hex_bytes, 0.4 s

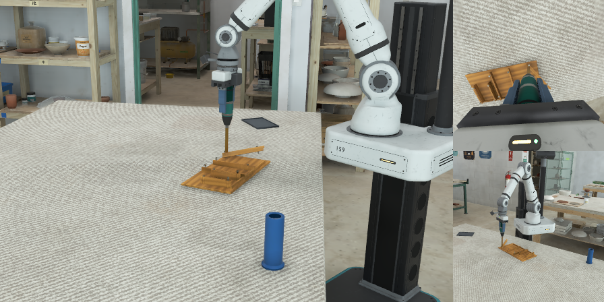R 5 402 1756, -1 100 1, 52 0 86, 35. Base. Camera 1335, 0 30 95, 100 -1 0

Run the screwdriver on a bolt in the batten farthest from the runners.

800800800800800800C4D800800800
